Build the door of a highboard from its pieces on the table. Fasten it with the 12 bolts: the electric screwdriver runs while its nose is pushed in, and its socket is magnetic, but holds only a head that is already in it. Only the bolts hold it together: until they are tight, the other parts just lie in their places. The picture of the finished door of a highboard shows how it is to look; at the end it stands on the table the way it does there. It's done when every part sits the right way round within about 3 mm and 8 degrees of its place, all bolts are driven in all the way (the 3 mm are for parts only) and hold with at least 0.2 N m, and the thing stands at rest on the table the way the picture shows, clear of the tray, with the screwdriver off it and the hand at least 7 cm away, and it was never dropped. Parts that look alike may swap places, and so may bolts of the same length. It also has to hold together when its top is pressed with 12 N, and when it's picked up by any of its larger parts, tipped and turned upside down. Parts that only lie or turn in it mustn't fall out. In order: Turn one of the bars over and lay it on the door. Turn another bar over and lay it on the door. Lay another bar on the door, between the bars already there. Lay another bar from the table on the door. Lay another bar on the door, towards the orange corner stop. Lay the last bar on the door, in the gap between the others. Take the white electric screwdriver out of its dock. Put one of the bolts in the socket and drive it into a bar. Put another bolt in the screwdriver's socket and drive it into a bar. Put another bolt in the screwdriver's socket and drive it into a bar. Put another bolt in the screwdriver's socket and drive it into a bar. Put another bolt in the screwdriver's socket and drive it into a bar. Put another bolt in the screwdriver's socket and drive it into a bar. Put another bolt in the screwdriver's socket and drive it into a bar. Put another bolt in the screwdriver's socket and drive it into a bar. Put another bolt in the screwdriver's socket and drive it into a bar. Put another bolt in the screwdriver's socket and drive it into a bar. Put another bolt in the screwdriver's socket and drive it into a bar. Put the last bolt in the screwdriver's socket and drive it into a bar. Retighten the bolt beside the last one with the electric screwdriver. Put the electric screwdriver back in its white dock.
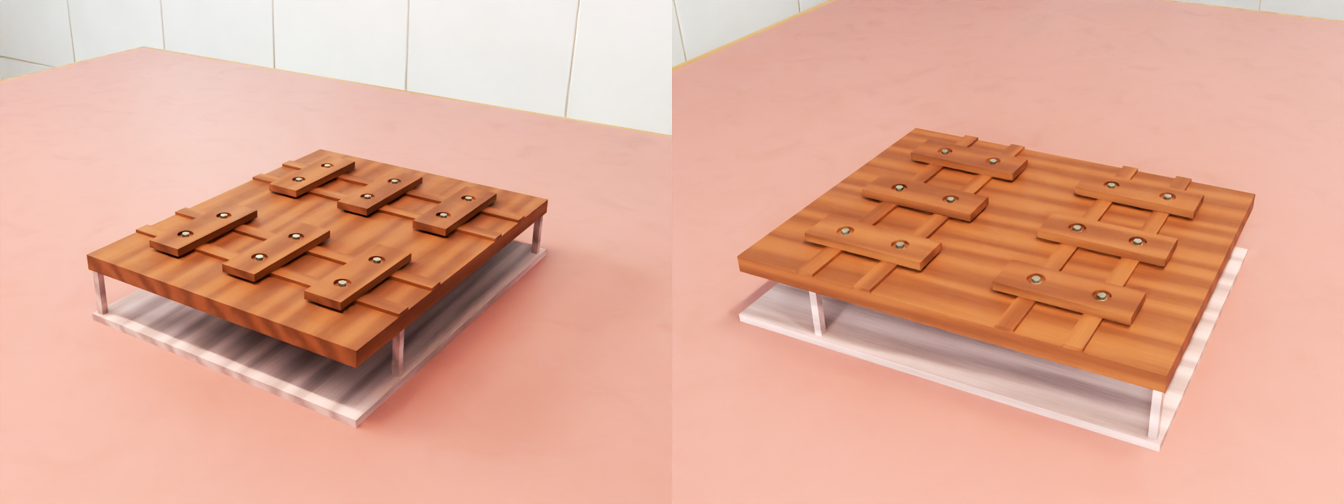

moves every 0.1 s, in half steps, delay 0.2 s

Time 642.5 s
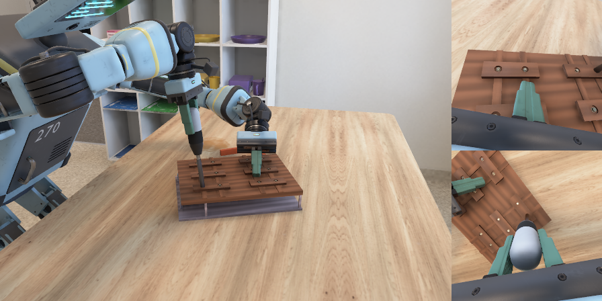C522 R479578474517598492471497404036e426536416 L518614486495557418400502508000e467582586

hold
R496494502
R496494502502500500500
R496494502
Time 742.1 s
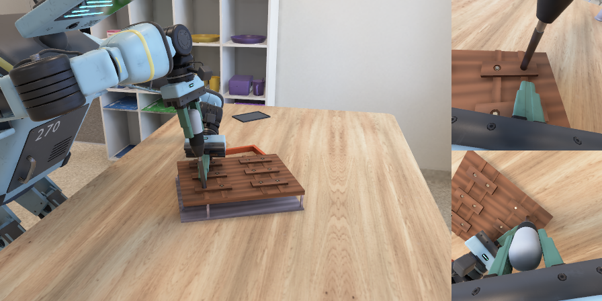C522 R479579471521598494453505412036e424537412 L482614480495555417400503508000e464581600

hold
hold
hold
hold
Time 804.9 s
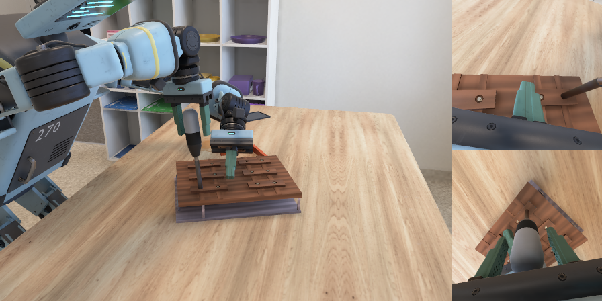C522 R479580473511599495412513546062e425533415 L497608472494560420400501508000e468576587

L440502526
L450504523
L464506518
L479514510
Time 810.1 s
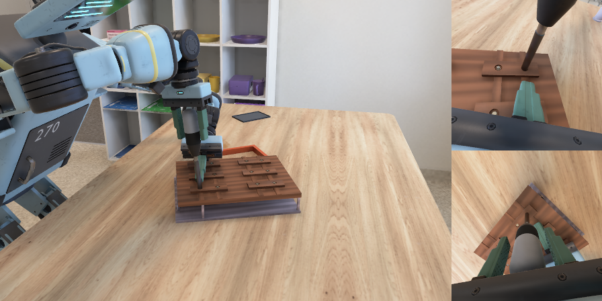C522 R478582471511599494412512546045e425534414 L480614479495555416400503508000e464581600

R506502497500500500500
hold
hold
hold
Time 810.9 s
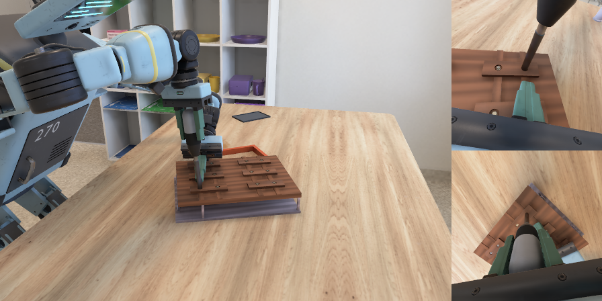C522 R478582471511599494412512546036e425535414 L480614479495555416400503508000e464581600

hold
hold
hold
hold
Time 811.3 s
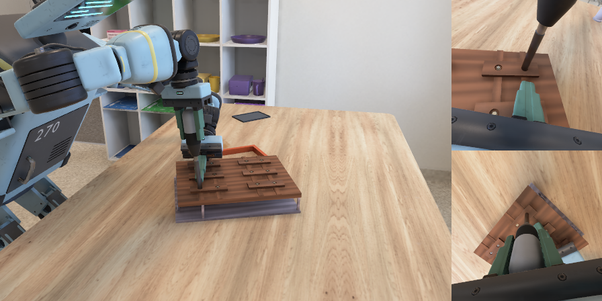C522 R478582471511599494412512546036e425535414 L480614479495555416400503508000e464581600

hold
hold
hold
hold
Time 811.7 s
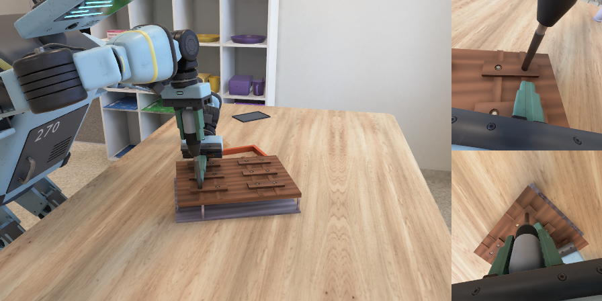C522 R478582471511599494412512546036e425534414 L480614479495555416400503508000e464581600

hold
hold
hold
hold
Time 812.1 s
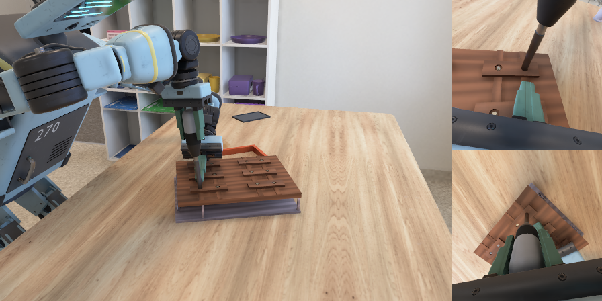C522 R478582471511599494412512546036e425535414 L480614479495555416400503508000e464581600

hold
hold
hold
hold
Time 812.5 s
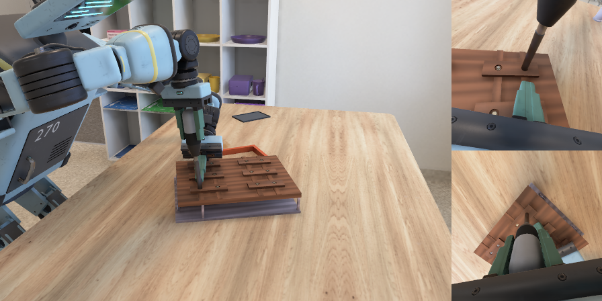C522 R478582471510599494412512546036e425535414 L480614479495555416400503508000e464581600

hold
hold
hold
hold
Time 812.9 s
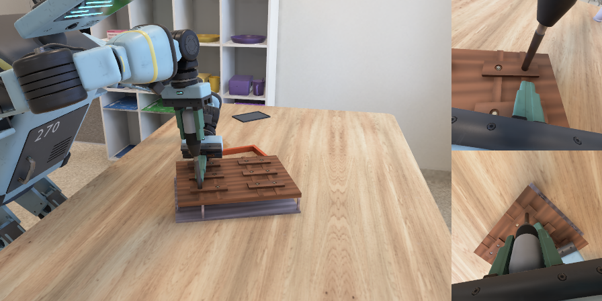C522 R478582471511599494412512546036e425534414 L480614479495555416400503508000e464581600

hold
R506500497
R506498499
hold
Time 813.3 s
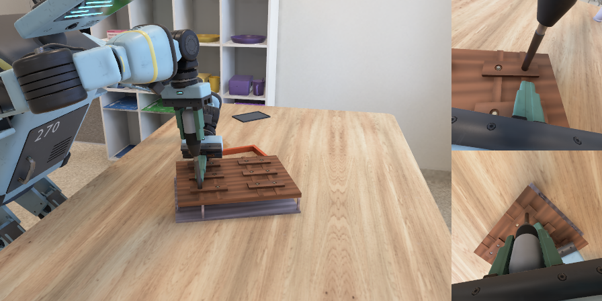C522 R478582471511599494412512546036e425534414 L480614479495555416400503508000e464581600

R506496499
R506494497
hold
R506492497
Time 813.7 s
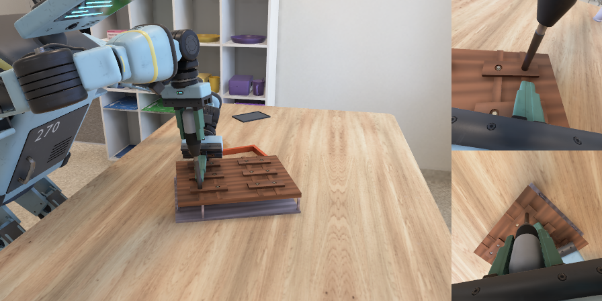C522 R478582471511599494412512546036e425534414 L480614479495555416400503508000e464581600

hold
hold
hold
hold
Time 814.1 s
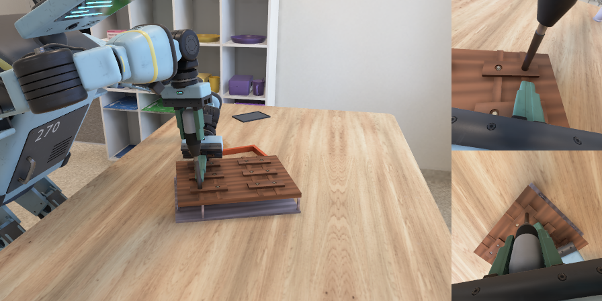C522 R478582471511599494412512546036e425534414 L480614479495555416400503508000e464581600

L497562506
hold
hold
hold
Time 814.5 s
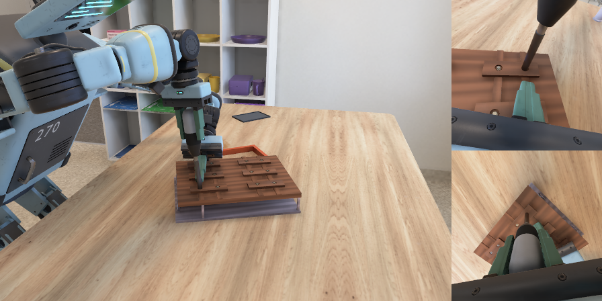C522 R478582471511599494412512546036e425534414 L480614479495555416400503508000e464581600

hold
hold
R504490500
hold
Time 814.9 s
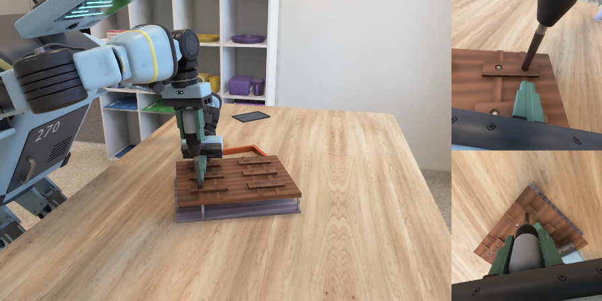C522 R478582471511599494412512546036e425534414 L480614479495555416400503508000e464581600

R504488500
hold
R504486498
hold
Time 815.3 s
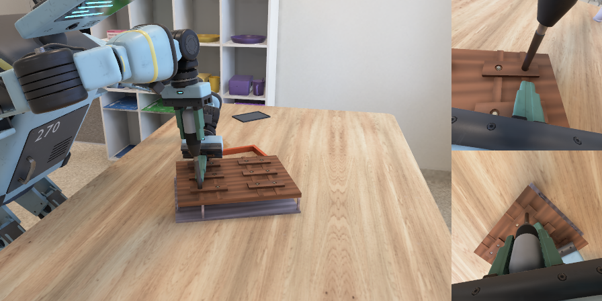C522 R478582471511599494412512546036e425534414 L480614479495555416400503508000e464581600

R504484498
hold
hold
hold
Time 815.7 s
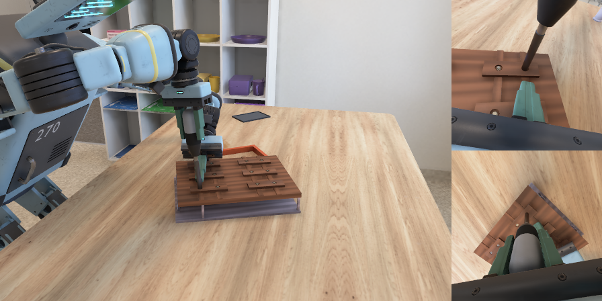C522 R478582471511599494412512546036e425534414 L480614479495555416400503508000e464581600

hold
hold
hold
hold
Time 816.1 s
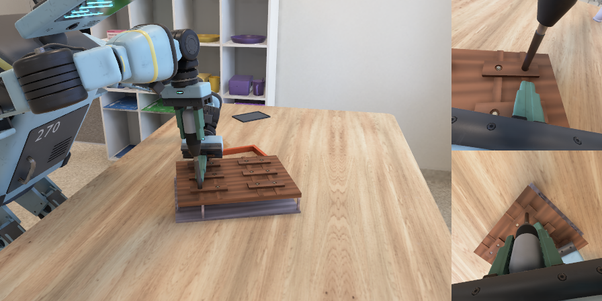C522 R478582471511599494412512546036e425534414 L480614479495555416400503508000e464581600

hold
hold
hold
R504484500
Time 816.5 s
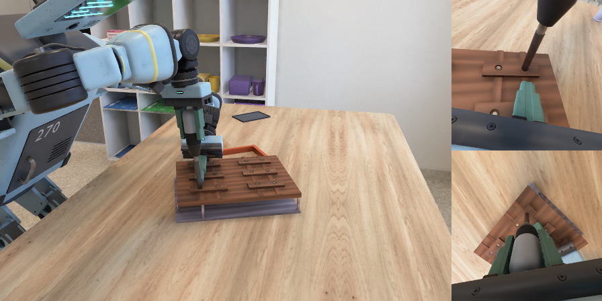C522 R478582471510599495412512546036e425534414 L480614479495555416400503508000e464581600

hold
hold
R504482500
hold
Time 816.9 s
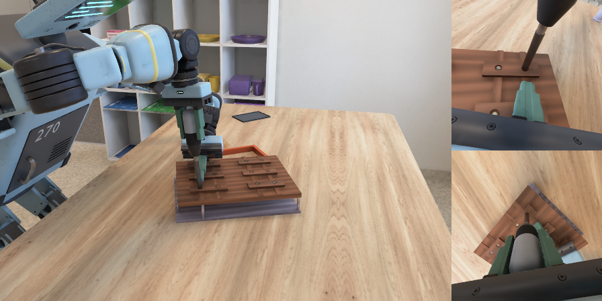C522 R478582471510599495412512546036e425534414 L480614479495555416400503508000e464581600

hold
R504480500
hold
hold
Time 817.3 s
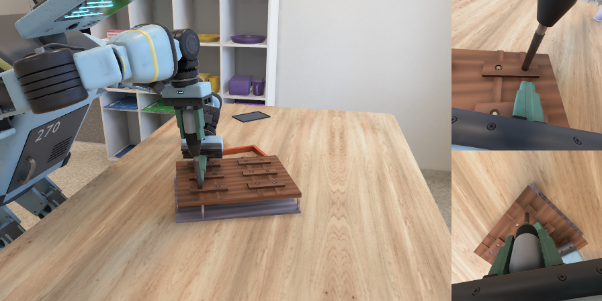C522 R478581471510599494412512546036e425534414 L480614479495555416400503508000e464581600

hold
hold
R504480498
hold
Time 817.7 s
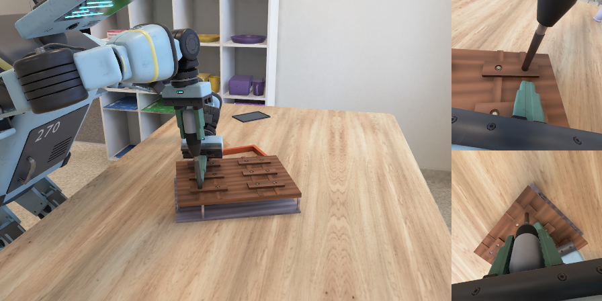C522 R478581471510599494412511546036e425534414 L480614479495555416400503508000e464581600

hold
R504482500
R504480500
R504482500
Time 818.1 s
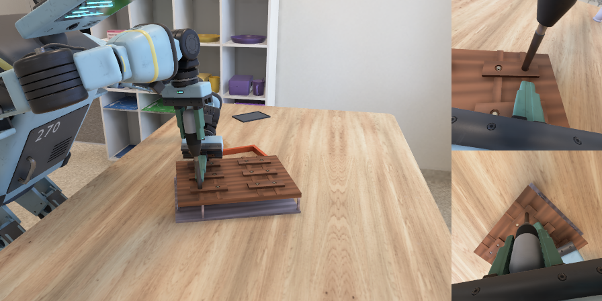C522 R478581471510599495412512546036e425534414 L480614479495555416400503508000e464581600

R504480498
hold
hold
R504478498
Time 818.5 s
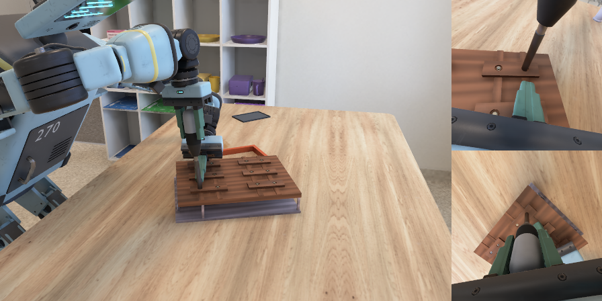C522 R478581471510599495412512546036e425534414 L480614479495555416400503508000e464581600

hold
R502478500
hold
hold
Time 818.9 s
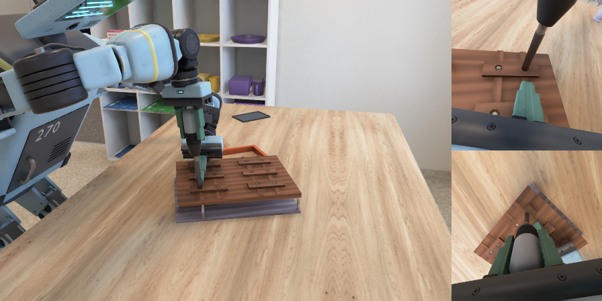C522 R478581471510599495412511546036e425534414 L480614479495555416400503508000e464581600

hold
hold
hold
hold
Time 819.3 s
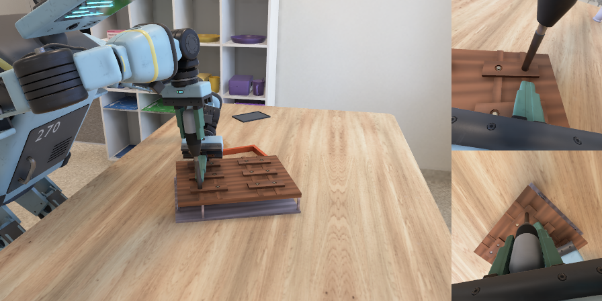C522 R478581471510599495412512546036e425534414 L480614479495555416400503508000e464581600

hold
hold
hold
hold
